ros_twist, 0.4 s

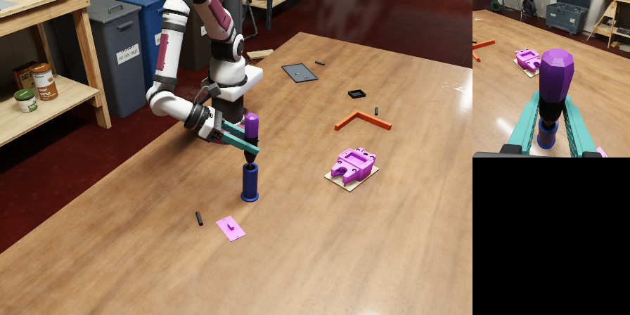R 227 -234 928, 75 44 -50, 51 -86 0, 32. Camera 630 -968 1528, -42 68 -61, 85 53 0

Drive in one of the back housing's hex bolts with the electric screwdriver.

twist: {linear: {x: 0.008, y: 0.004, z: 0.162}, angular: {x: 0.00, y: 0.00, z: 0.00}}
gripper: {position: 0.000}
